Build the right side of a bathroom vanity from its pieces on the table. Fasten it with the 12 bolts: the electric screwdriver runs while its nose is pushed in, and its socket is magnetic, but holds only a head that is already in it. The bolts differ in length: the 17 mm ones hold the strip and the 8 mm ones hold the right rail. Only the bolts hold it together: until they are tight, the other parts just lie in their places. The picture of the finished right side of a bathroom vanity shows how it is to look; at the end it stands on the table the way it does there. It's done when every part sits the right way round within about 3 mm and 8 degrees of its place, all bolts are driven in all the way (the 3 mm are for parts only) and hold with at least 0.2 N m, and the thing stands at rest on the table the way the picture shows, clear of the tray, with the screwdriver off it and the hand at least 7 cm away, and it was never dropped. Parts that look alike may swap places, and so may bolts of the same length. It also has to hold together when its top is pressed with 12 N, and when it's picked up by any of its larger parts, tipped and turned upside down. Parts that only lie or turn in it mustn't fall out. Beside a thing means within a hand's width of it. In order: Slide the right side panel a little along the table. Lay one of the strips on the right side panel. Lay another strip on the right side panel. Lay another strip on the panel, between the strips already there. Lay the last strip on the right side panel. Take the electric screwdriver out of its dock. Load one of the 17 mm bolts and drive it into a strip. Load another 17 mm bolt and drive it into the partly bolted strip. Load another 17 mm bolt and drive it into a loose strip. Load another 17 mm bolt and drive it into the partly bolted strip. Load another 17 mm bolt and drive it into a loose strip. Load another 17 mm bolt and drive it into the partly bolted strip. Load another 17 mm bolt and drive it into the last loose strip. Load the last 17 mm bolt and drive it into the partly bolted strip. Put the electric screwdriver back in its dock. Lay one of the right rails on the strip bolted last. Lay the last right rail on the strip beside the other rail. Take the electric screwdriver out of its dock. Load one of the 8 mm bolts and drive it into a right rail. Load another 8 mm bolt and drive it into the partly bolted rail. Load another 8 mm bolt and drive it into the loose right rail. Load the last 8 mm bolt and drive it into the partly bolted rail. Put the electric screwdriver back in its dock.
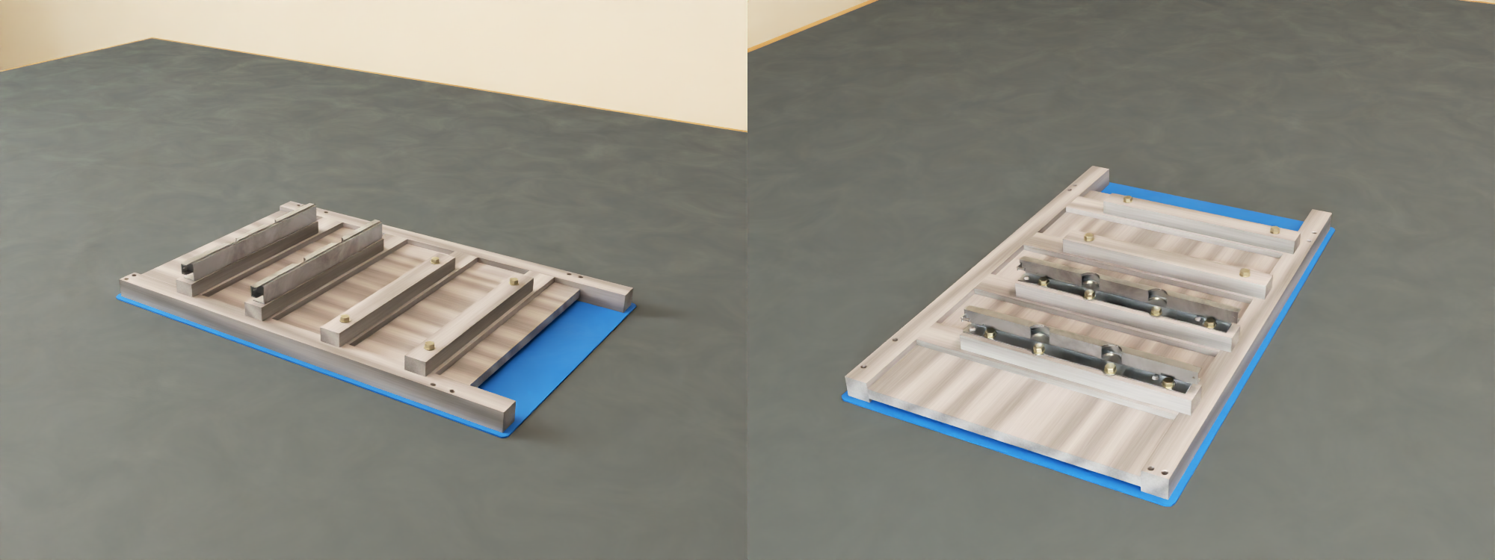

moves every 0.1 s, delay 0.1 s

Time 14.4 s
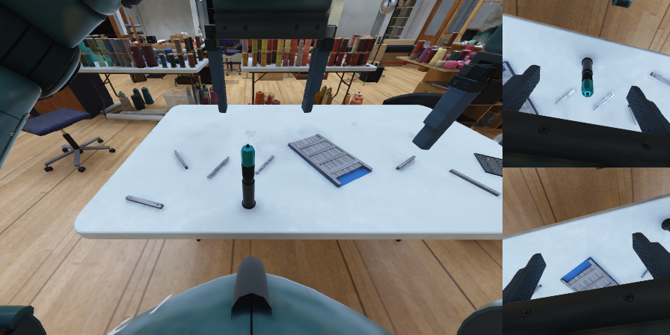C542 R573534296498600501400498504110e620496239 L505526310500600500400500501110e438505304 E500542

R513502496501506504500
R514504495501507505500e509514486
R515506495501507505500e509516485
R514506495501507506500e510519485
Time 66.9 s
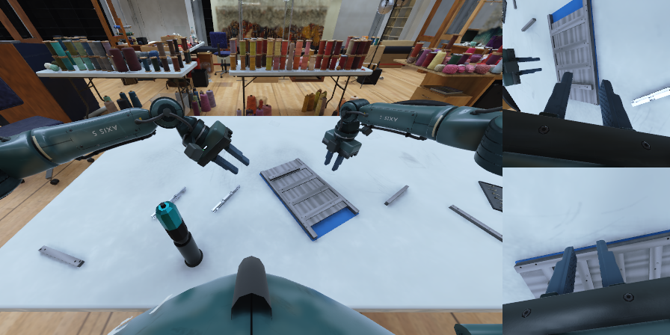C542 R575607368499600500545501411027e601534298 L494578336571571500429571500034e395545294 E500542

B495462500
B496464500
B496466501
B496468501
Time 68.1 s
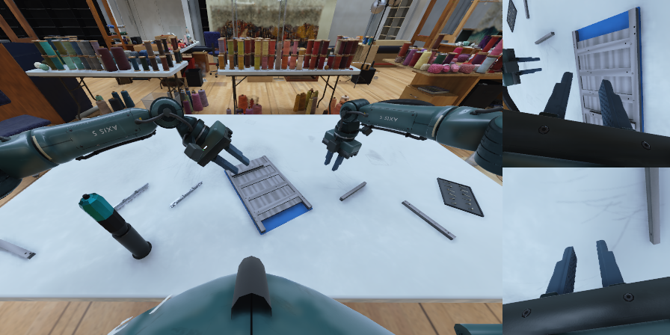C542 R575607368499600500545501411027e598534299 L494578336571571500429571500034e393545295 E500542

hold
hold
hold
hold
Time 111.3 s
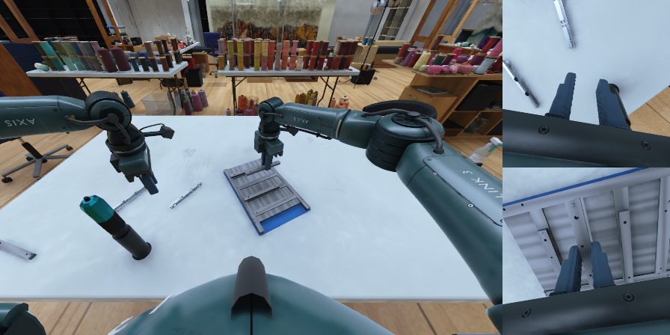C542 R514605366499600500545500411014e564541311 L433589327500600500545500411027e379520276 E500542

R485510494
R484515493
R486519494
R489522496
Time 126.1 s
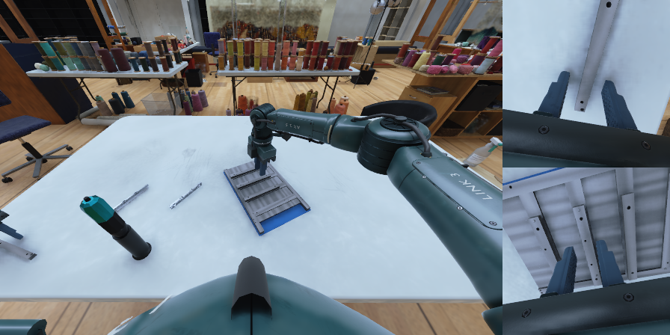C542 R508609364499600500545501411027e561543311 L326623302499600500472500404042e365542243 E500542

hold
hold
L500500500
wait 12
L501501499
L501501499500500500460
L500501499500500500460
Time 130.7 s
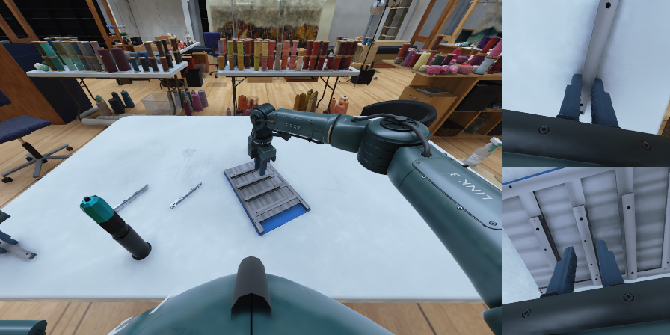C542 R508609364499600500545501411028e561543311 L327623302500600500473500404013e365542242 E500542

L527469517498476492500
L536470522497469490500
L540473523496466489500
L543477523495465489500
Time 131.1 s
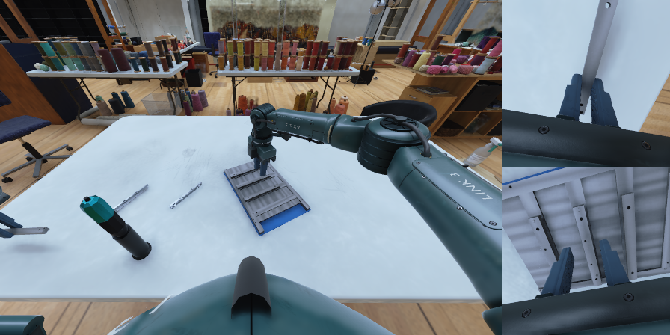C542 R508609364499600500545501411034e561543311 L337611309510600499504499400013e365541243 E500542

L544479522493464488500
L545480522491463488500
L544481520489463488500
R501494499500496502500 L545481520488464488500
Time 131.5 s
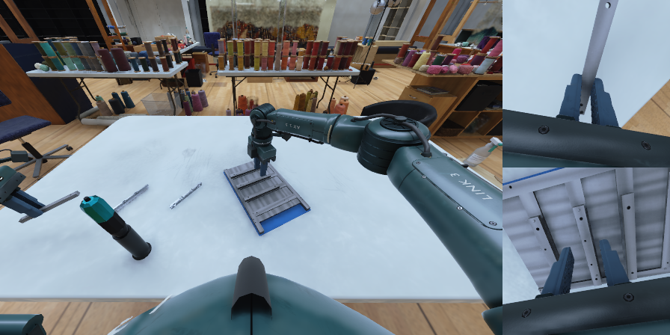C542 R508609364499600500545501411034e561543311 L356601318526596499552485416013e365539248 E500542

R501484497500488505500 L545482518487464488500
R501476494501477509500 L545483517485464488500
R501473489503466513500 L545483516483464488500
R502475487506459515500 L546483516481466487500
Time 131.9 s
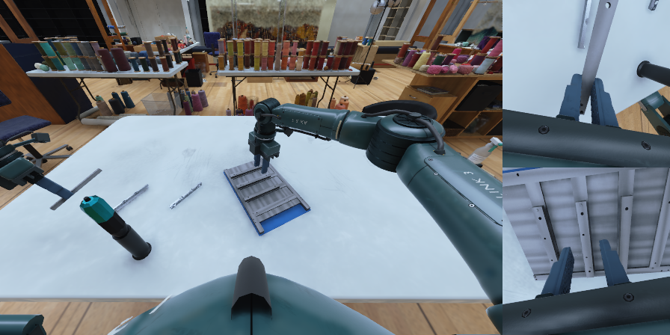C542 R509603363492600500560505420034e566541311 L375594326543590499582461458013e366538253 E500542

R503478486508457516500 L547484515480467487500
R503480486511456516500 L548485514478467488500e504494511
R502481486514457516500 L547485512477468488500
R502481486516458516500 L546484511475469488500
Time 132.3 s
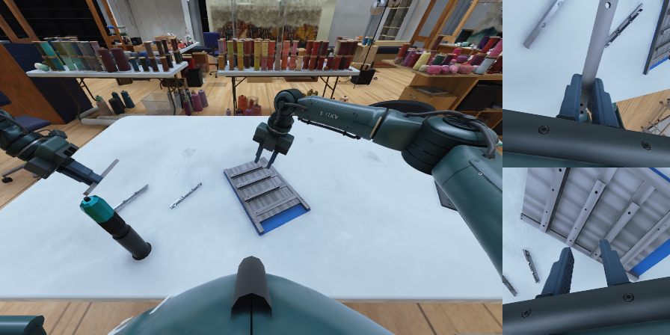C542 R510594357470595501591529470034e582542307 L395587332559581499580442514013e368536258 E500542

R502482486518459516500 L547485511474470487500
R503483486521460517500 L548485511472471488500
R503484486523462517500 L547485510471473488500
R503483487526463516500 L548485508470474488500e506494512
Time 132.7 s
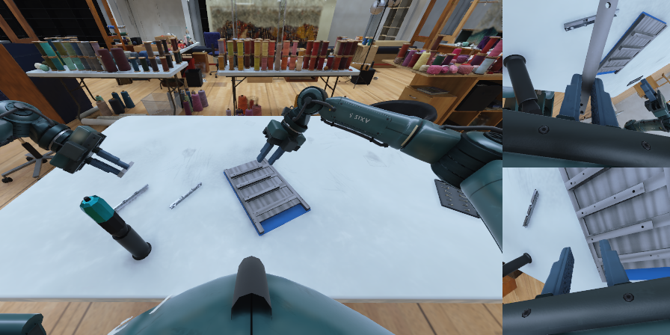C542 R510586351448585501580549535034e595546301 L415580337572569499553446566013e370535262 E500542

R502483487528465516500e521513484 L548486507469475487500
R502483486530467516500 L547486506468477487500
R502482486533468517500 L548486505467479487500
R502485486534470516500 L548487503466480488500
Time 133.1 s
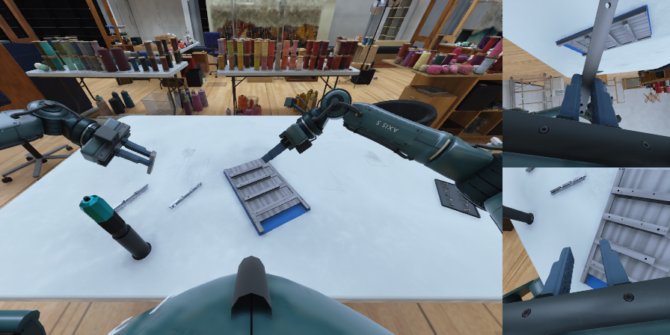C542 R511578346429571501538537585034e604552294 L435574340584554499515478596013e372531268 E500542

R502483486536472516500 L548486502465482488500
R502483486538474516500 L548486501464483488500
R502484486539477516500 L548487501464485488500
R501484487540479516500 L548487500463487488500
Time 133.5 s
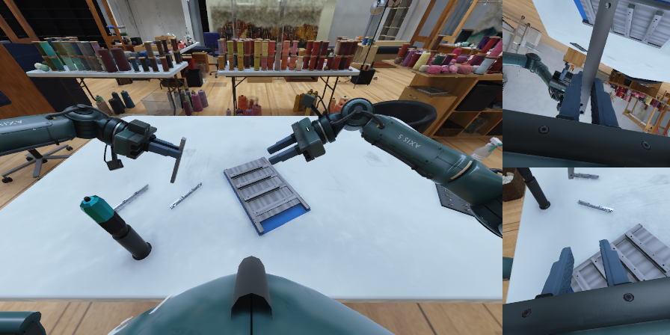C542 R512571340414552501496491599034e610561286 L456568341592539499489528595013e376530274 E500542

R501484486542482516500 L548487499463488488500
R501484486543484516500 L549487497462490488500
R500484486543487517500 L549487496462492488500
R498484486544489517500 L547487495462493488500
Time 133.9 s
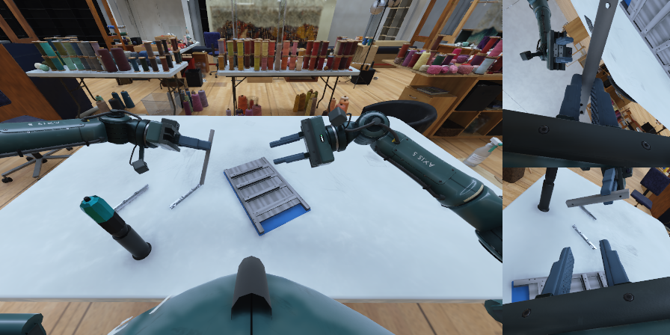C542 R513564334405530502480433572034e612570278 L476563340598522499484575564013e381530282 E500542

R497484486545492516500 L547487493463495488500
R495485488540495514500 L542489492467497489500
R492489491530498511500e490520493 L532492493474498492500e514504514
R492494494519499507500 L520495495483499494500
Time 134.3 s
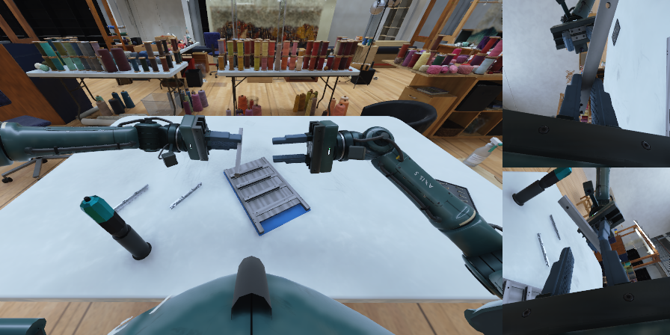C542 R512558328400507502494402517034e609582272 L496558337600505499495599515013e388532290 E500542

L509498498
R499499500502500501500
hold
hold
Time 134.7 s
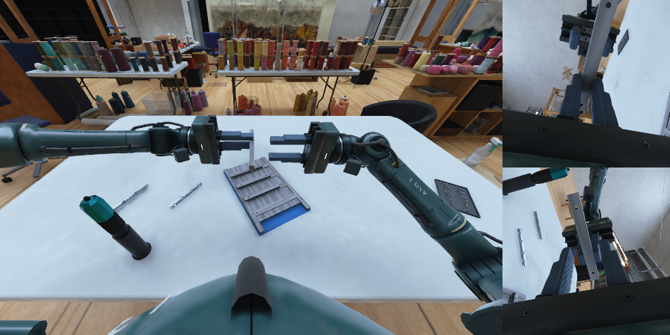C542 R510556327400500502500400500034e607586271 L501556336600500500500600500013e390532292 E500542

hold
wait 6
R499500500500500500494
R494501500
R488501499500500501500
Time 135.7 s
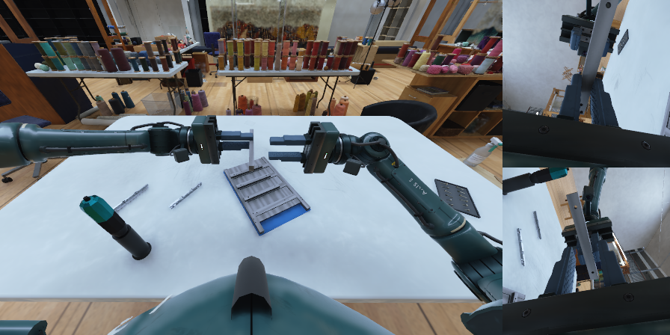C542 R510556327400500502500400500028e607586271 L501556336600500499500600500013e390532292 E500542

R482501499
R479501500500500501500
R481501500500500501500
R487501500
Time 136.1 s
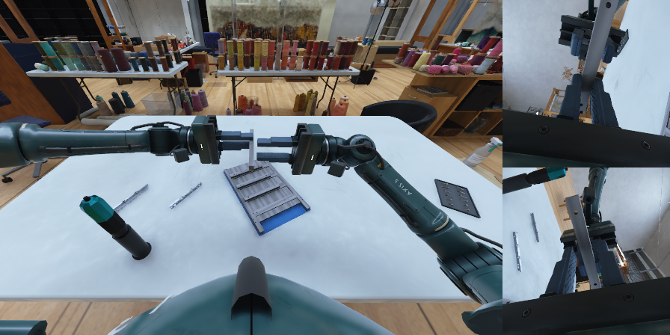C542 R502556327400499501501400500028e604587274 L501556336600500499500600500013e390532292 E500542

R493501500
hold
hold
hold
R500500500500500500472
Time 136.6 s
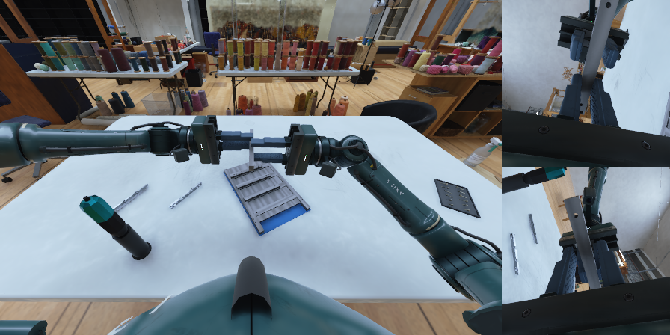C542 R499556327400498502502400500028e601588276 L501556336600500499500600500013e390532292 E500542

hold
hold
hold
hold
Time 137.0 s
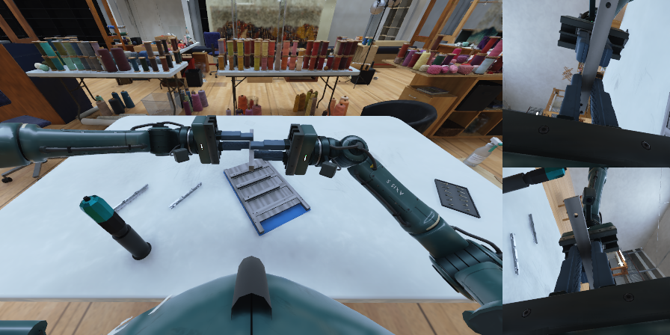C542 R499556327400498502502400500014e601588276 L501556336600500499500600500013e390532292 E500542

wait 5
L500500500500500500521
hold
hold
hold
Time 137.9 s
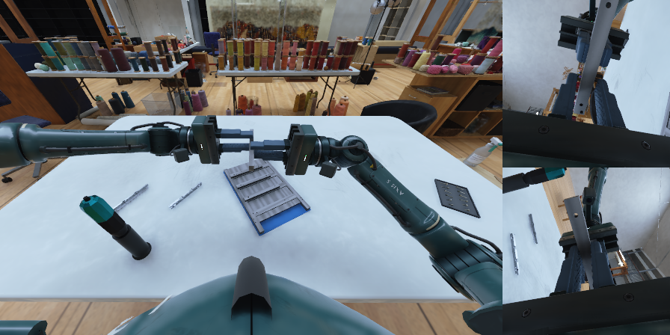C542 R499556327400498502502400500014e601588276 L501556336600500499500600500028e390532292 E500542

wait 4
L499500500
L497500500
L493500500
L487500500
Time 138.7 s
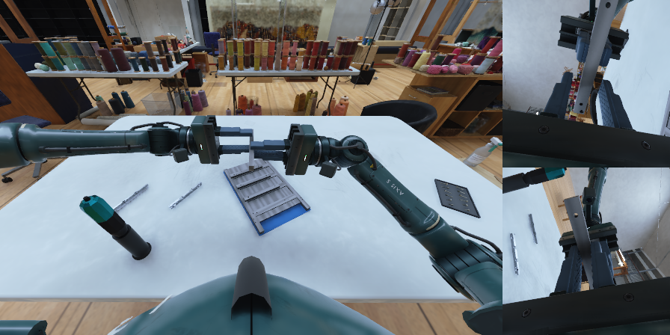C542 R499556327400498502502400500014e601588276 L501556336600500499500600500034e390532292 E500542

L482500500
L480500500
L482500499
L489500500
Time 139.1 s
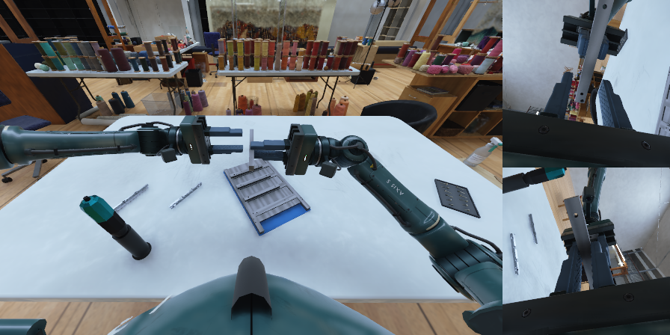C542 R499556327400498502502400500014e601588276 L494556336600500500500600500034e386532288 E500542

hold
hold
hold
hold
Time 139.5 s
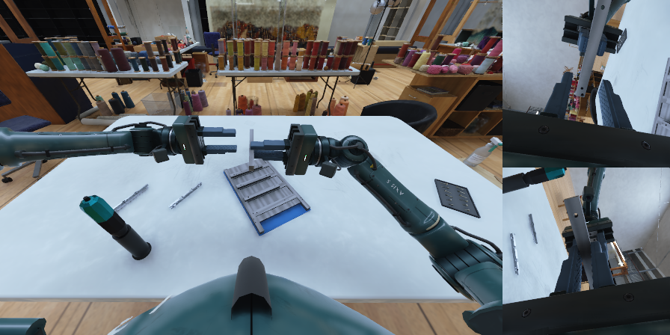C542 R499556327400498502502400500014e601588276 L491556336600500499500600500034e385532287 E500542

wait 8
R500500500499500499500 L499500499
R500505501495500493500 L488502499502500503500
R500512502490500485500 L475505499505500507500
R500520504485502477500 L463511497511501514500
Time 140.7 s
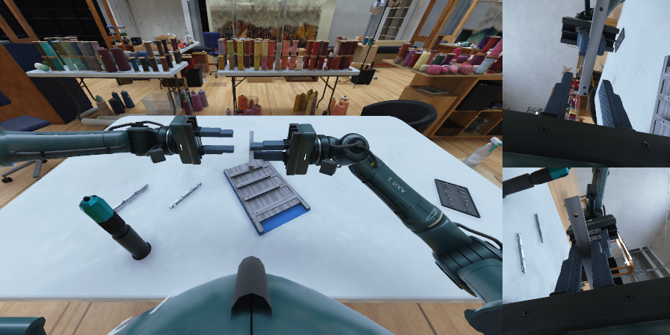C542 R499558327400505501495400505014e602586276 L488557336600503500497600502034e384531286 E500542

R501528505481504472500 L458518495518503522500
R502532505479507469500 L457522494522506527500
R503532504480509469500 L459524494523508530500e495472481
R504532505481511468500 L461525493523511532500e498476484
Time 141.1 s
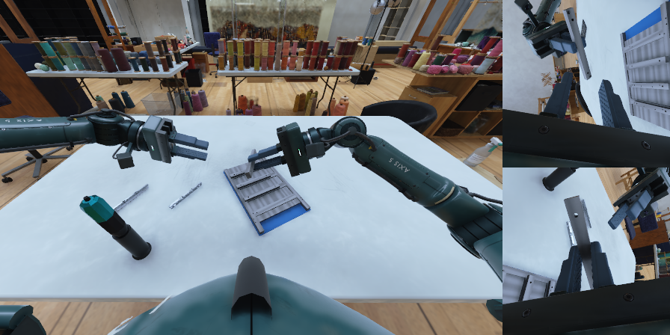C542 R499570329410544501458415533014e606572285 L471565334594534499467590529034e379524276 E500542

R505532505483513468500 L463525493523514533500e498485487
R504532505485515469500 L463526494521517533500e498493492
R505532505486517469500 L463525494520520534500e498497496
R506533505488519469500 L464525493517523534500e501499501
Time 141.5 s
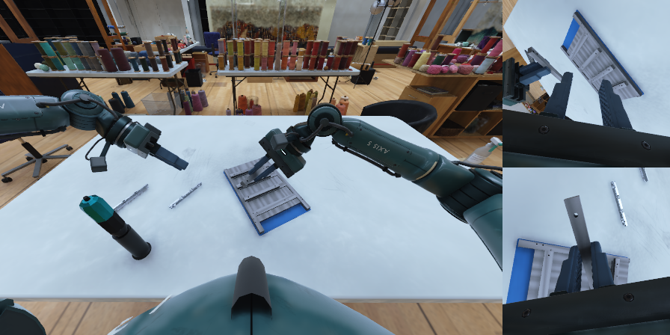C542 R501584331439579500437451560014e600560295 L455575331568573500443553563034e377517271 E500542

R506532505491519469500 L464524493514524534500e503499504
R506532504493520469500 L465522493511525534500e506499508
R506531504495520470500 L467520494508526534500e507500512
R505528503497516476500 L473516495505523528500e507502513
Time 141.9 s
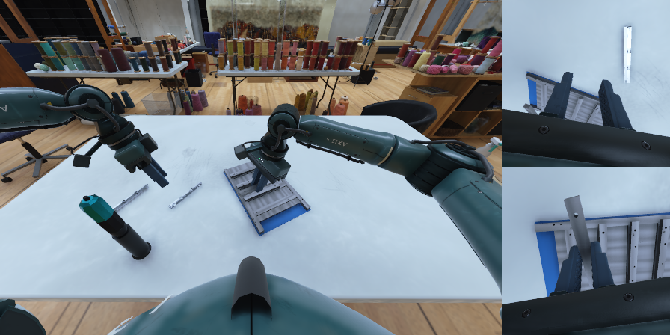C542 R504597333480598500444489582014e586552304 L440584328526597500455512588034e378517271 E500542

R504522502499511484500 L480511496502517521500
R502513501500506492500 L489506498501509512500
L497502499500504505500
hold
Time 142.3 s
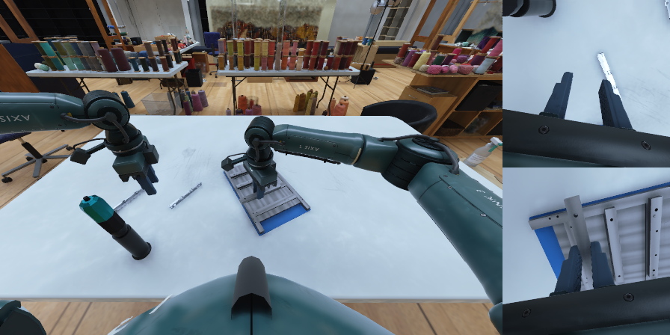C542 R505605334501600499456501590014e576552308 L432589327501600501473499596034e380517275 E500542

hold
R500500500
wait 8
R501501500
R506503499
R511506498
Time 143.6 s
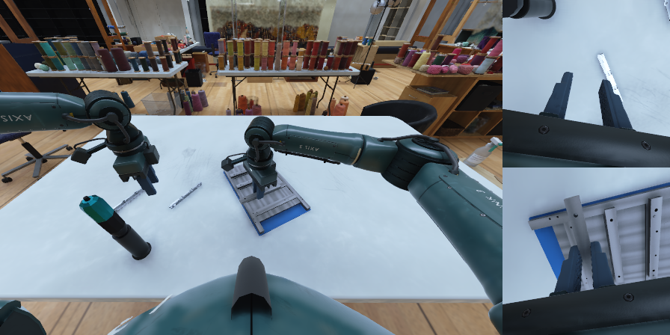C542 R506605334501600499455501589014e576552308 L433589327500600500473500596034e381516276 E500542

R516511497
R518516497
R516521497500500501500
R511522498
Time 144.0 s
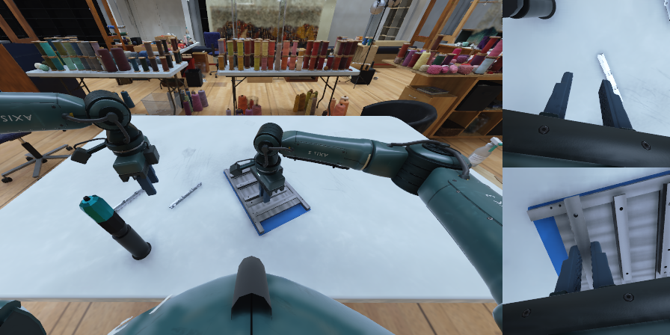C542 R511610333501600499455501589014e581554306 L433589327500600500473500596034e380516276 E500542

R507519499
R503514500
R501508501
hold
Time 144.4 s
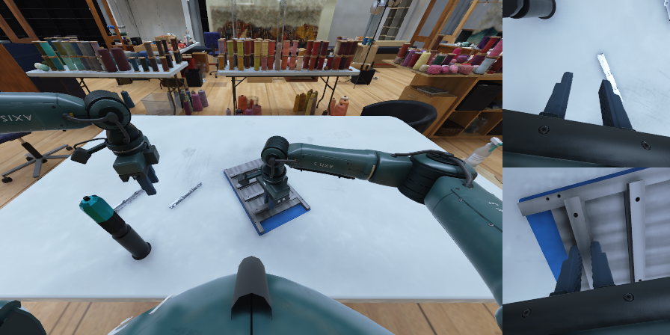C542 R515618332500600499455501589014e584558304 L433589327500600500473500596034e380516276 E500542

hold
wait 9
R500501500
hold
R500502500
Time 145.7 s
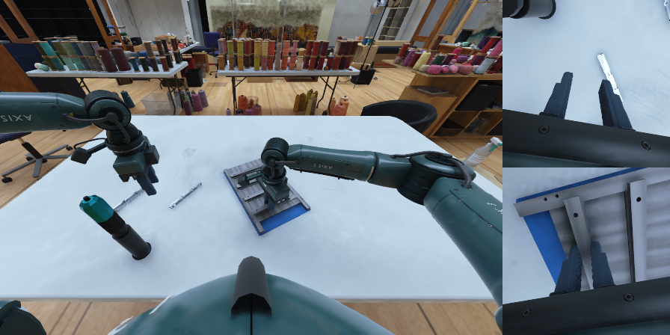C542 R515618332500600499455501589014e584558304 L433589327500600500473500596034e380516276 E500542

R500502500
R500503500
R500504500
R500504500
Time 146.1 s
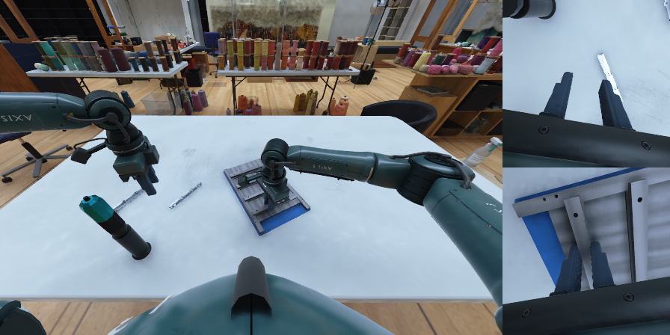C542 R515619332500600499455500589014e584558304 L433589327500600500473500596034e380516276 E500542

R500504500
hold
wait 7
R500504500499500500514
R500503500
